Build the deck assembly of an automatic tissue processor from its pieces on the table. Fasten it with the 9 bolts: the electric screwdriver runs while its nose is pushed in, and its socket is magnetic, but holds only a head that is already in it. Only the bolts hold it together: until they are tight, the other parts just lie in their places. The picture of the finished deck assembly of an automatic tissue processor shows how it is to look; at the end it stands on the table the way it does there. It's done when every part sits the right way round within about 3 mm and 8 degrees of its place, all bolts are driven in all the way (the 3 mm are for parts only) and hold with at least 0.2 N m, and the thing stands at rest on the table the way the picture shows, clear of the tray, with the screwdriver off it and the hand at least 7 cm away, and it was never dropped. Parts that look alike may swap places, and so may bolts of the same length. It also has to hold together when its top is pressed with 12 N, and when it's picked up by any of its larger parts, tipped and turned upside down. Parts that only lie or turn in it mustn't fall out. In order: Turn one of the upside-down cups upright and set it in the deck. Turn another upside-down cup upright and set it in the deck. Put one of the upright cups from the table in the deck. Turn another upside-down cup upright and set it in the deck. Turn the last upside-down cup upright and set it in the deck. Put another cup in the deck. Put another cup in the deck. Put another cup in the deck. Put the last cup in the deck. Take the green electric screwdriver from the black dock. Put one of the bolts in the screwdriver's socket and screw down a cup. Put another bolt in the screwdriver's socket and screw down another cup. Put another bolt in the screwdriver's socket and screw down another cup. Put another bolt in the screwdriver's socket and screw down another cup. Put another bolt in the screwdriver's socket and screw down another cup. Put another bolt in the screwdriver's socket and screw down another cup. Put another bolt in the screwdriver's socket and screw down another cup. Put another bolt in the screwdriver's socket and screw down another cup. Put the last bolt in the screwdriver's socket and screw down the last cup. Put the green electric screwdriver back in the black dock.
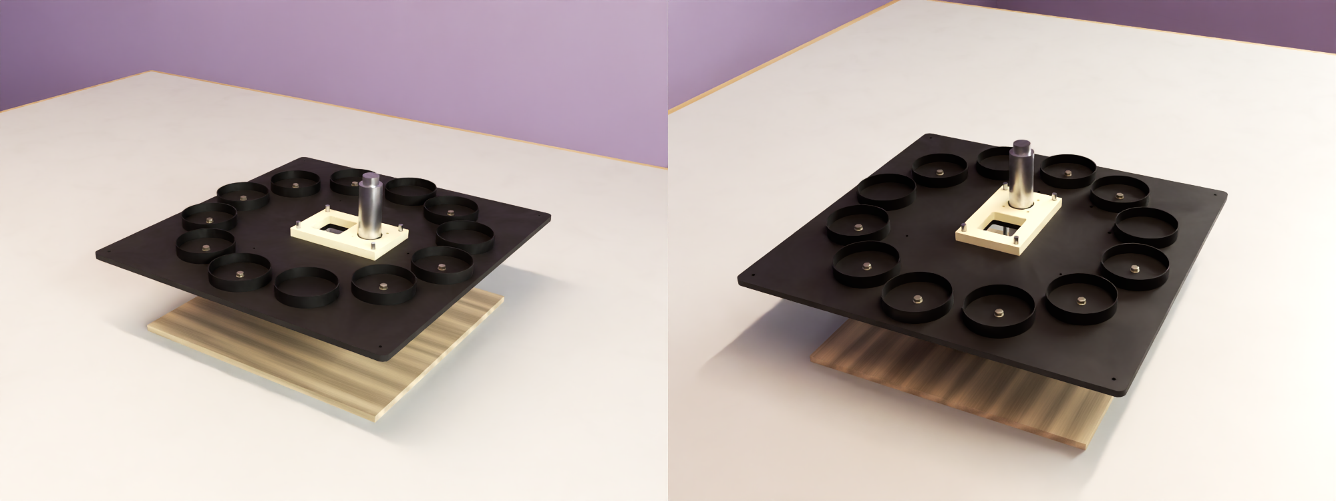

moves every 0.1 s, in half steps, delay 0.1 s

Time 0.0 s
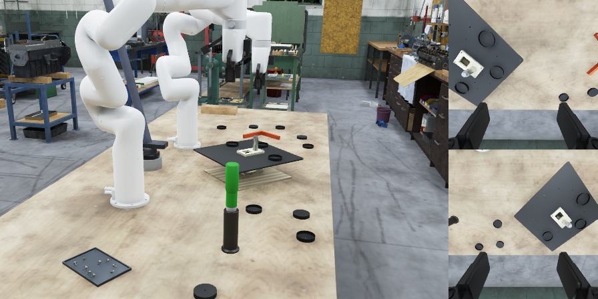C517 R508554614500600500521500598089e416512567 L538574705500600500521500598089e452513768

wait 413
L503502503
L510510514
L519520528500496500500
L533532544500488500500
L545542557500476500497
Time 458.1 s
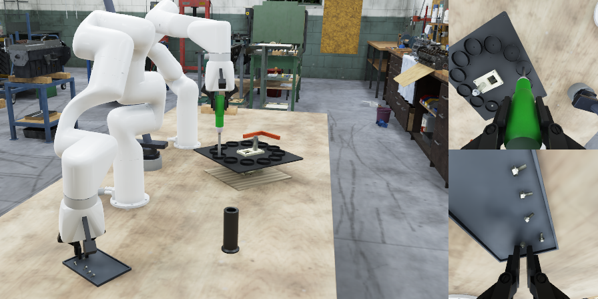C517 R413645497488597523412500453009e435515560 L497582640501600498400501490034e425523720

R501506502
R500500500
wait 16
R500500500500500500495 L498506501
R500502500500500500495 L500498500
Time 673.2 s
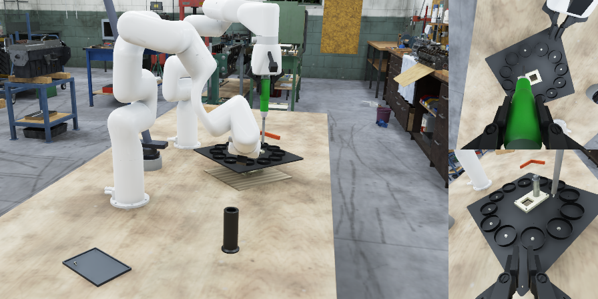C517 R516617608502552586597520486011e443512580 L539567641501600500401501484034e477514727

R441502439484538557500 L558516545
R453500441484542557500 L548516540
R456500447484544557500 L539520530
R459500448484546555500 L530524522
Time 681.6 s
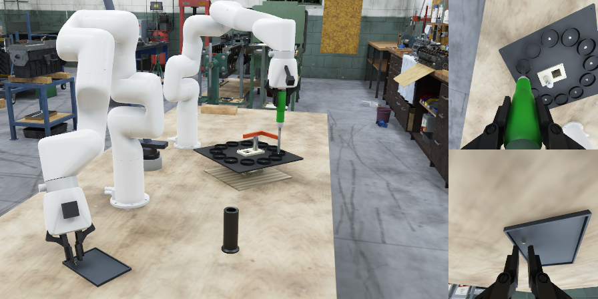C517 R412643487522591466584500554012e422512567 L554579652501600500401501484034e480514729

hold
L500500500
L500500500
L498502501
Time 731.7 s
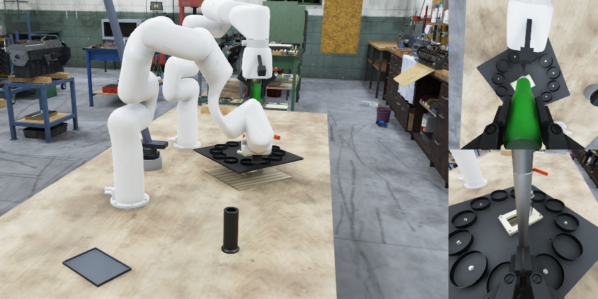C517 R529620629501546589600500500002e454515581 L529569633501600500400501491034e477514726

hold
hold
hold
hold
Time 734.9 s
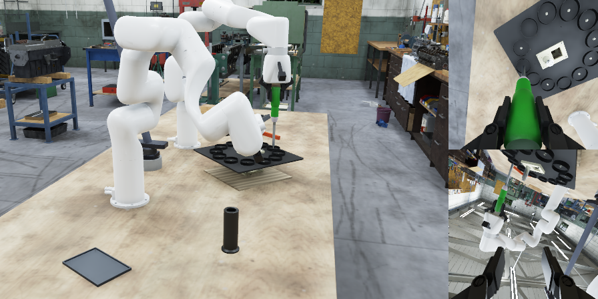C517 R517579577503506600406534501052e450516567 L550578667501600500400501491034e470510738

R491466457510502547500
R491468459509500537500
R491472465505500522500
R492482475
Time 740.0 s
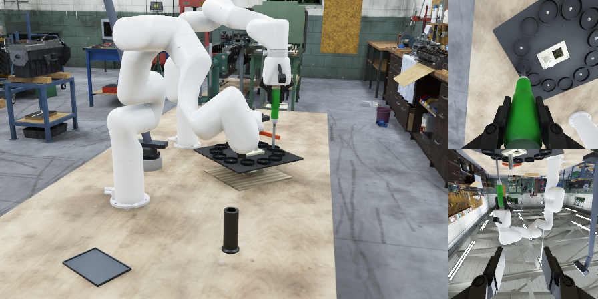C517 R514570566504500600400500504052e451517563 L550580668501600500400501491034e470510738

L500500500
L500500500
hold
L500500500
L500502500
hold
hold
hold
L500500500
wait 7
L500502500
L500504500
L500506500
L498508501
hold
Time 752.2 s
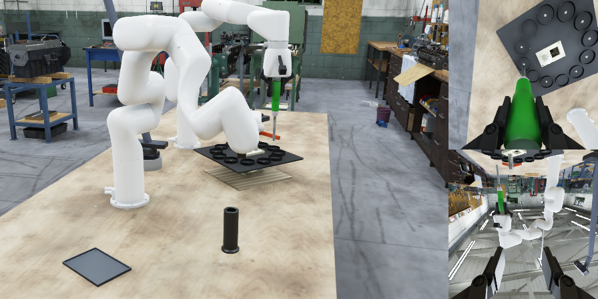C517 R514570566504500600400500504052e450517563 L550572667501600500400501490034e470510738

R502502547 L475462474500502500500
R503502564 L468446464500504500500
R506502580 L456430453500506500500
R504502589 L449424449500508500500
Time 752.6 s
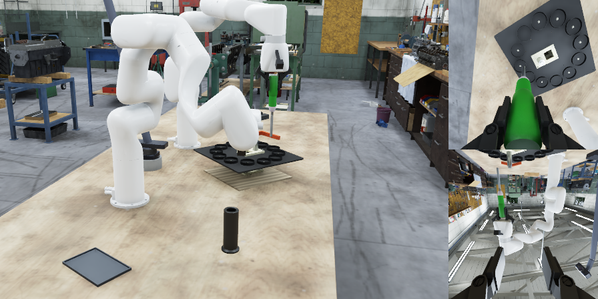C517 R515571576504500600400500504052e446514569 L545563662501600500400501492034e470511737

R502498596 L445426444500508500500
R501496596 L442438441500508500500
R501496598 L435472432501508502500
R503498591 L431500427500510500500
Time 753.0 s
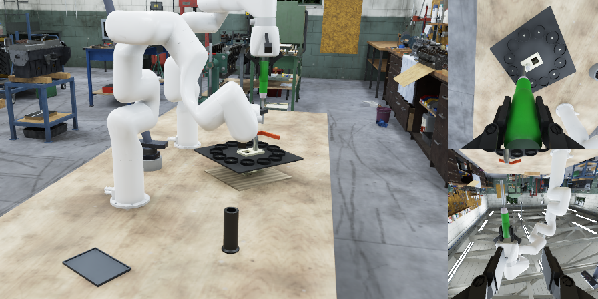C517 R515571596503500600400500503052e439511577 L533550650501600500400501498034e472512732

R503500585 L438522434500508500500
R502502575 L450526446500506500500
R500502561 L460526458
R500500548 L466524464
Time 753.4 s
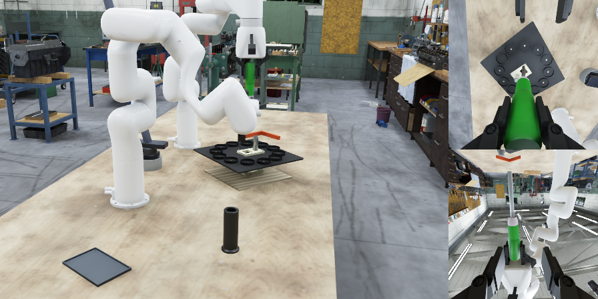C517 R516571611503500600400500503052e435510581 L523553638501600500400501503034e473513729

R501498535 L475514474
R503498522 L487508485
R501500510 L493504492
L496500495500502500500
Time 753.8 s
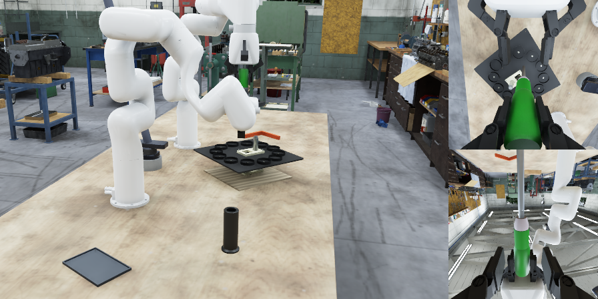C517 R516570619504500600400500504052e432509583 L517557633501600500400501503034e473513727

hold
hold
hold
hold
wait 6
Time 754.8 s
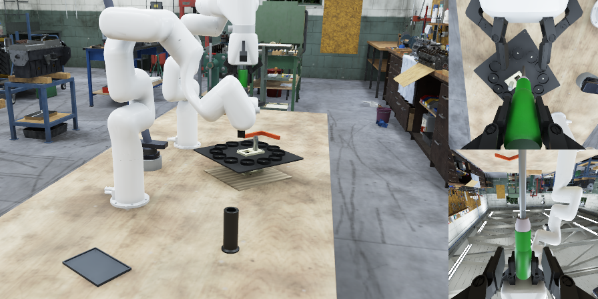C517 R516570619504500600400500504052e432509583 L517558632501600500400501504034e474513727

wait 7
R501500504500500500503
R500500515500500500503
R499500530500498500494
R500500548
R502500560
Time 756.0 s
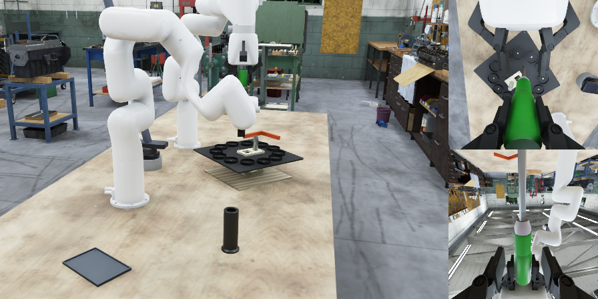C517 R516571623503500600400500503047e432509584 L517558632501600500400501504034e474513727

R501498558
R503498543
R503500529
R502500518500502500500
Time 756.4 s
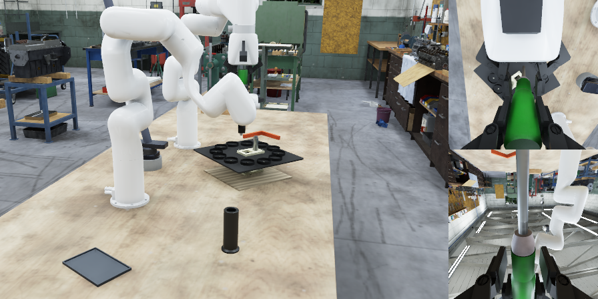C517 R517570634503500600400500503046e430509586 L517558632501600500400501504034e474513727

R500500508
hold
hold
R500500500500500500460
R500500500500500500460
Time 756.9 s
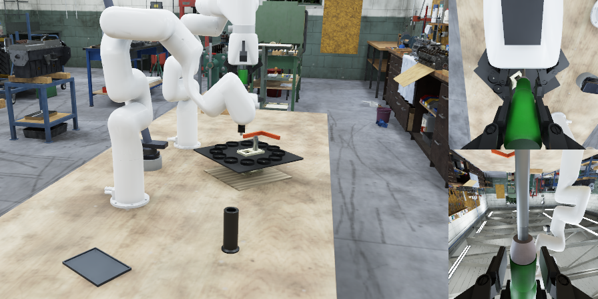C517 R517570636504500600400500504046e429509586 L517558632501600500400501504034e473513727

R500500500500500500460
R500500500500500500460
R500500500500500500467
hold
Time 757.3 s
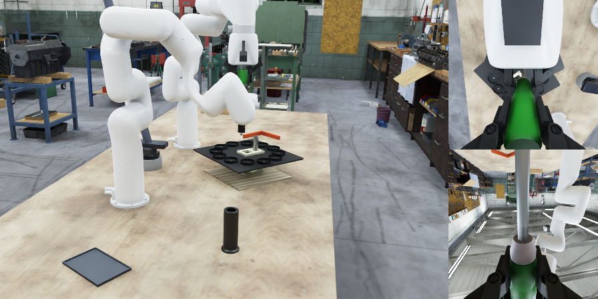C517 R517570636504500600400500504028e429509586 L517558632501600500400501504034e474513727

hold
hold
hold
hold
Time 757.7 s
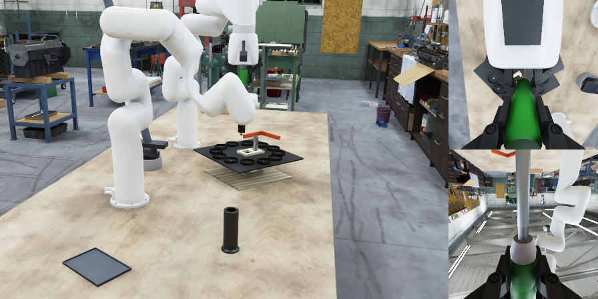C517 R517570636504500600400500504028e429509586 L517558632501600500400501504034e474513727

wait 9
L500498500500500500526
hold
hold
L499504503500500500500
hold
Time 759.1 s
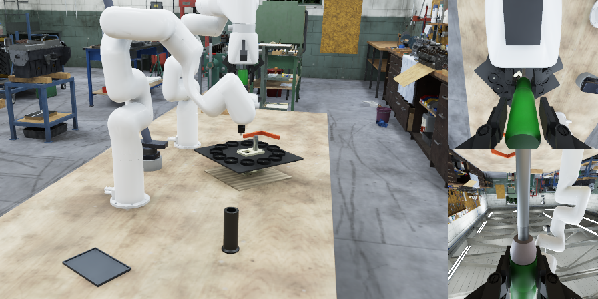C517 R517571636504500600400500504028e429509586 L517557632501600500400501504055e473513727

hold
hold
L500490500
L499476498
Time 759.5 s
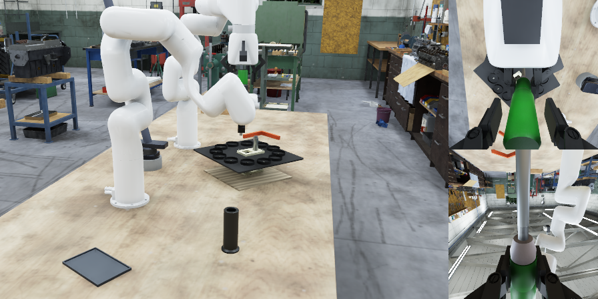C517 R517571636504500600400500504028e429509586 L517557633501600500400501504060e473513727

L501454504
L504436513
L514444544
L524476578500498500505
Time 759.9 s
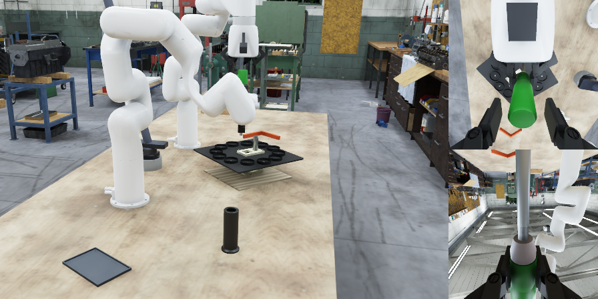C517 R517571636504500600400500504028e429509586 L517547634501600499400501504060e474513727

L533508601
L535524606500496500503
L533534607501496502500
R500498500 L538538608500494500500
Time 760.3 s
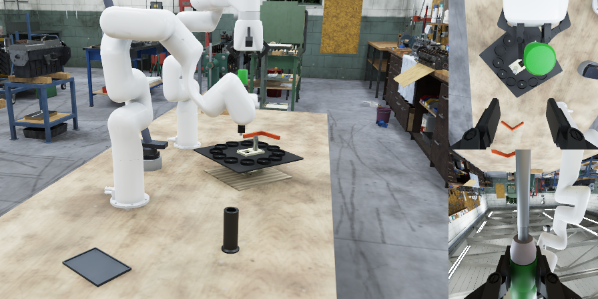C517 R517571635504500600400500504028e429509586 L523549654501600500400501502063e463510740

R500500492 L534540604500494500500
R499502477497500499500 L529540600500494500503
R497504451492498494500 L529538600500494500500
R495506428484496488500 L531542601500494500504
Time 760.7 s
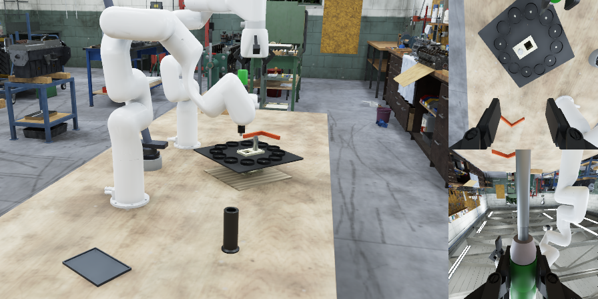C517 R517571633504501600400500504028e429509586 L530557675501600500400501498064e453509749

R494508412471490482500 L533540601
R491508409459484475500 L532542603500496500500
R492508414452478473500 L529540600500494500500
R491508425452472473500 L529538600500494500503e473506508
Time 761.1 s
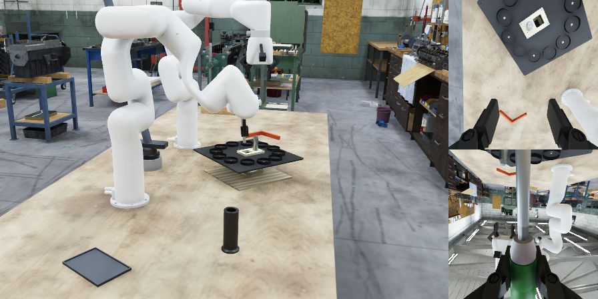C517 R515573615498523597401514494028e428509585 L537566696501600499400501495067e446511754

R493506431452468473500 L532538603500494500500
R494508435452464475500 L533538601500494500500
R496506432453462477500 L534540603502494499500
R494508435457458482500 L533540599502496499500
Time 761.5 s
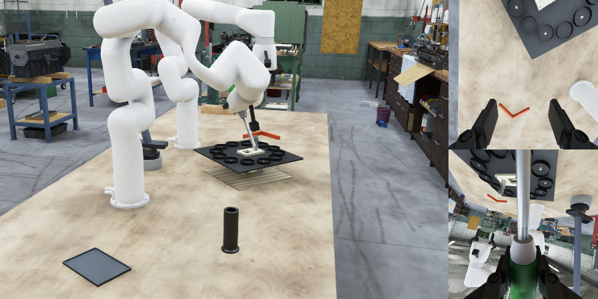C517 R513575601485554583409526467028e429509584 L544573717500600499400500491070e444511755

R494506433459454483500 L533540601500496500500
R494508433461452489500 L532540603500494500500
R494506435464452492500 L530536596
R493504435465448494500 L529530585
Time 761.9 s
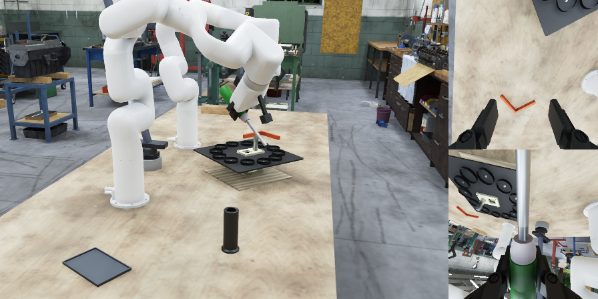C517 R512576587470576557427521434028e433510583 L550582738500600499401500487070e445511755

R493502435466444498500 L525528574500498500500
R496500432468446504500 L520522557
R497502430469446509500 L516518545
R496502432473444513500 L512512532
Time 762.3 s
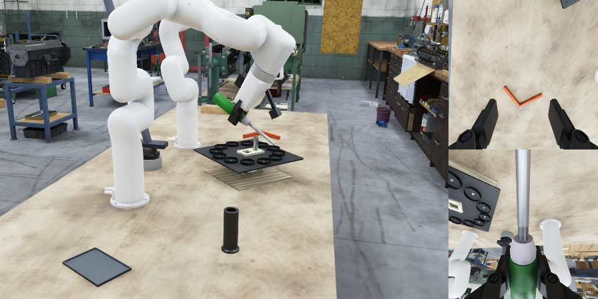C517 R510577573455586525457504410028e439511583 L555587752500600499401500486070e450510754

R494504433474444517500 L508508519
R494504433475446520500 L502504508
R494504433476448524500
R495500430477448528500
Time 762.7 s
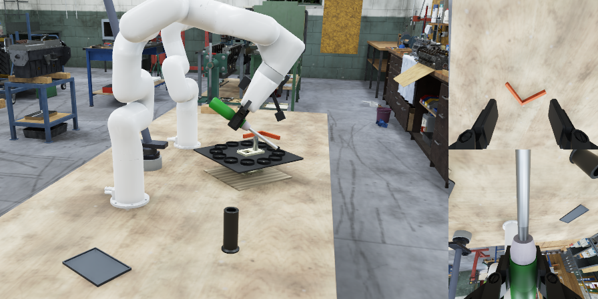C517 R509578559442581491494484401028e445512582 L556589755500600499401500487070e451510754

R496500432479450534500
R496502434480452538500
R496502434480454544500
R496500434481456546500
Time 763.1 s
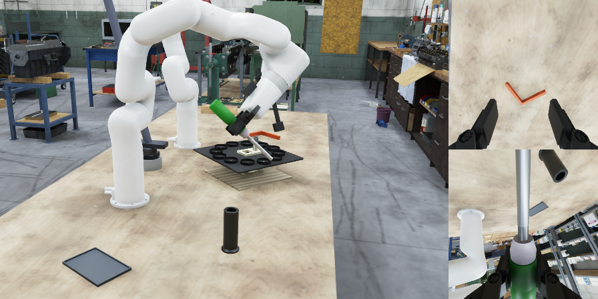C517 R507579547434566464526475407028e449513582 L556589755500600499401500486070e451510754

R497502436484460549500
R494500433484464551500e530514489
R493502431485470553500
R496502426483474553500
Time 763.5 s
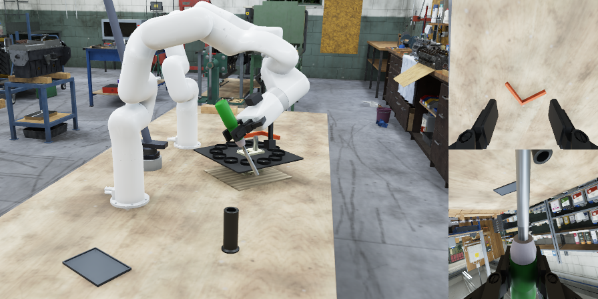C517 R506579531430533437561482423028e457516581 L556589755500600499401500487070e450510754

R495506422484480551500
R495510418488484543500
R496516426492490530500
R496522440495494516500
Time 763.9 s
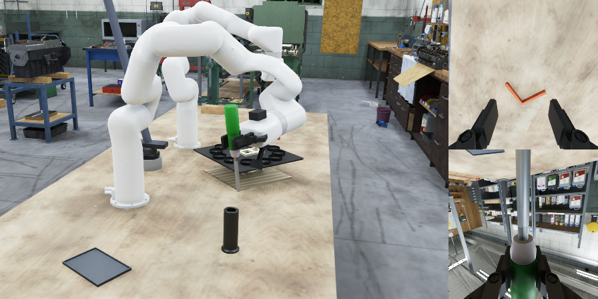C517 R505580517432507427573496431028e462520578 L556589755500600499401500487070e450510754

R498524465498496507500
R499524484
R501516496
R500510500
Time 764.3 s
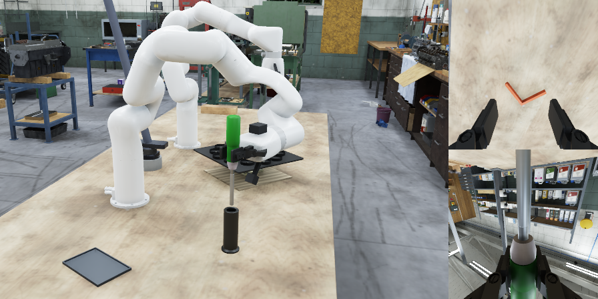C517 R505585509433500425575500433028e466522575 L556589755500600499401500487070e450510754

hold
hold
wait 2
R500502500
R500508500
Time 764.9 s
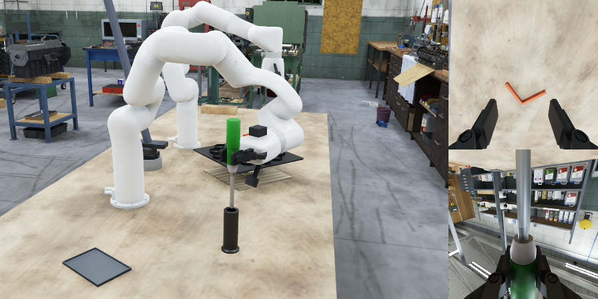C517 R504586509434500425575500434028e466522575 L556589755500600499401500487070e451510754

R500512500
R500512500
R500508500
R501508502
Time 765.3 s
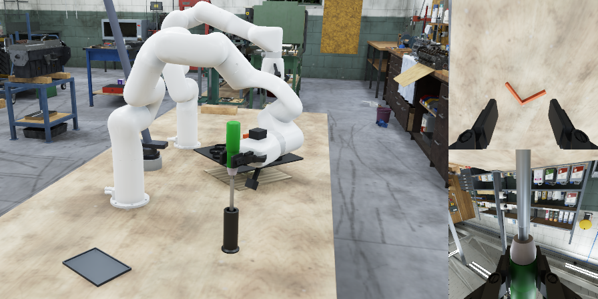C517 R504588509434500425575500434028e467523575 L556589755500600499401500487070e451510754

R500506500
hold
R500500500
hold
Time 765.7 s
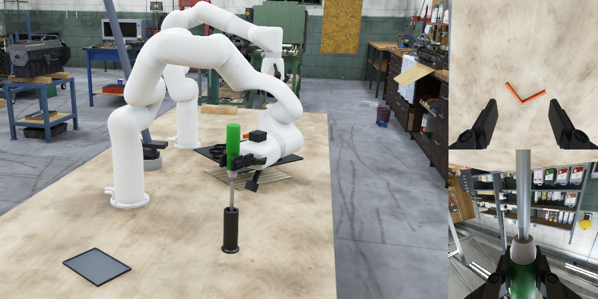C517 R504589509434500425575500434028e468523575 L556589755500600499401500487070e451510754

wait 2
R500510500
R500524500
R499548498
R500566500
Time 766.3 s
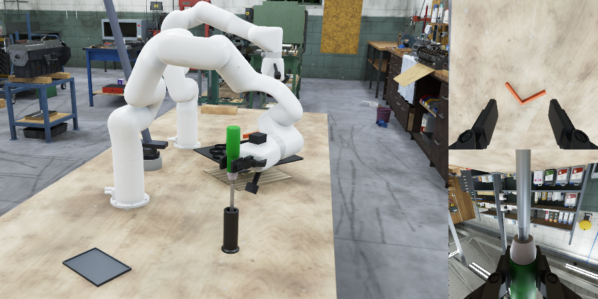C517 R504593509434500425575500434028e470525574 L556589755500600499401500487070e451510754

R500574500
R500566500
R501548497
R500534500
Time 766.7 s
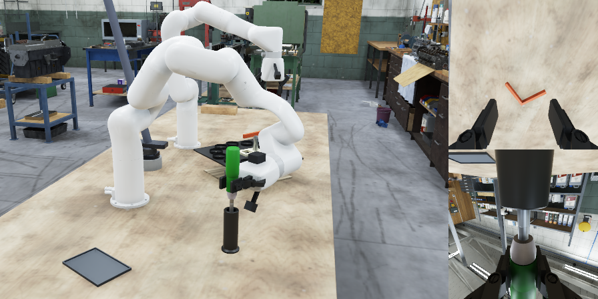C517 R504605509433500425575500433028e475530572 L556589755500600499401500487070e450510754

R499516498
R500506500
hold
hold
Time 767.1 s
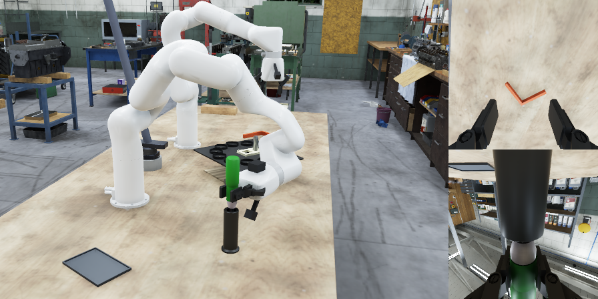C517 R504610509434500425575500434028e477533572 L556589755500600499401500487070e450510754

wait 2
R500502500
R500508500
R500510500
R500510500
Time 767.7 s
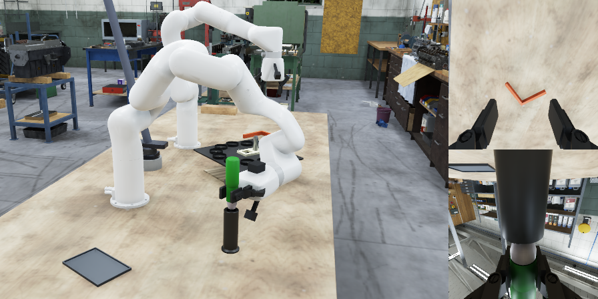C517 R504611509433500425575500433028e478533571 L556589755500600499401500487070e451510754

R500510500
R500512500
R500510500
R502510499
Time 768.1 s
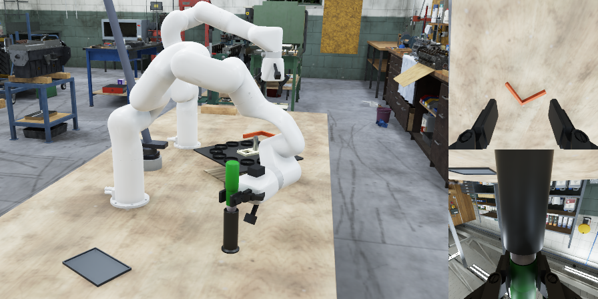C517 R504613509433500425575500433028e479534571 L556589755500600499401500487070e451510754

R501510502
R500500500
hold
hold
hold
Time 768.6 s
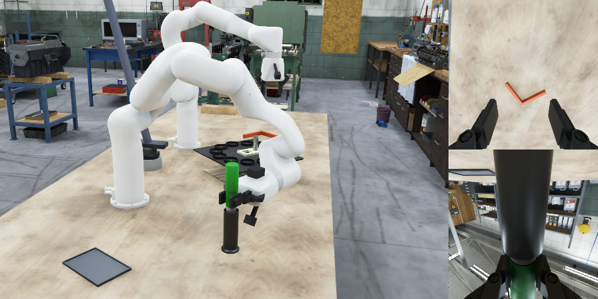C517 R504614508433500425575500433028e479535571 L556589755500600499401500487070e451510754

hold
hold
R500500500500500500527
hold
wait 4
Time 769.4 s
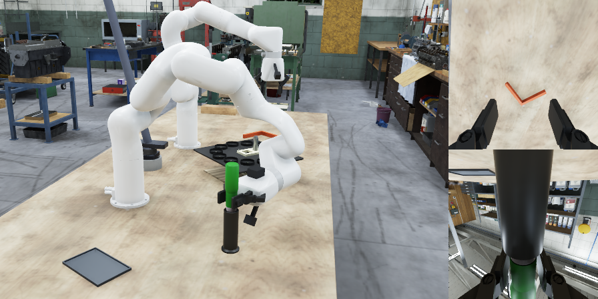C517 R504614508433500425575500433048e479535571 L556589755500600499401500487070e451510754

hold
hold
R503500503
R510500512
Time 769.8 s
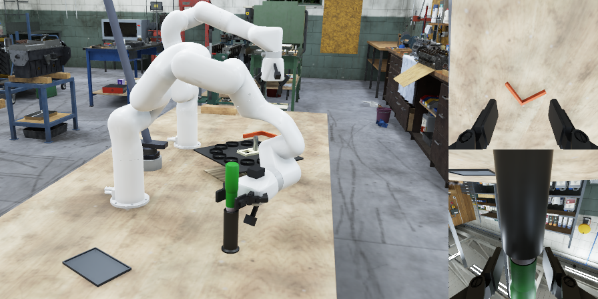C517 R504614509433500425575500433056e479535571 L556589755500600499401500487070e451510754

R520500523500500500510
R532500536
R541498546
R541498546
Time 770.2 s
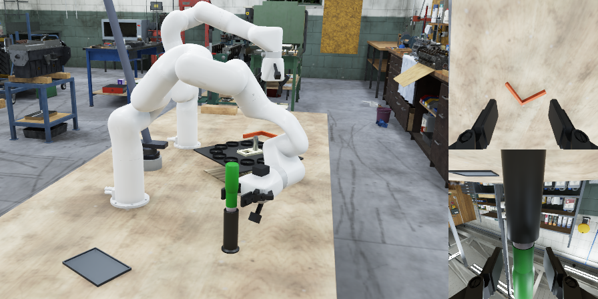C517 R510614515433501425575500433066e482537574 L556589755500600499401500487070e451510754

R535500539
R525502526
R516500518
hold
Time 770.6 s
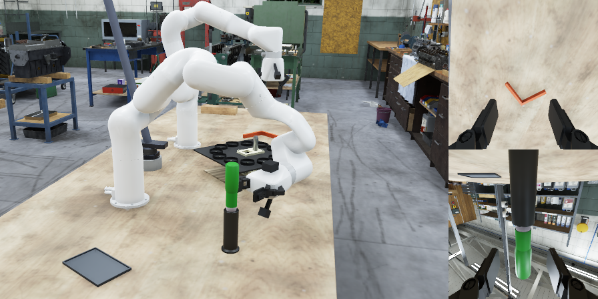C517 R516614521433501425575500433065e485540576 L556589755500600499401500487070e451510754

R503500501
hold
hold
hold
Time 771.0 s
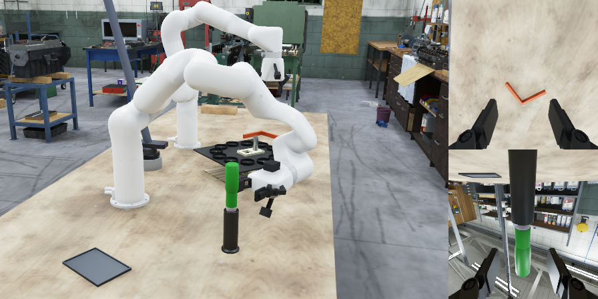C517 R516614521433500425575500433065e485540576 L556589755500600499401500487070e450510754

hold
hold
hold
hold
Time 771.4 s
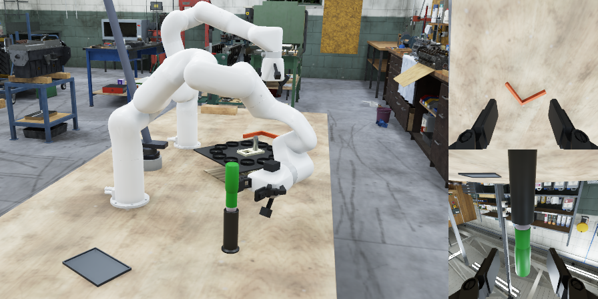C517 R516614521433500425575500433065e485540576 L556589755500600499401500487070e451510754

hold
hold
hold
hold
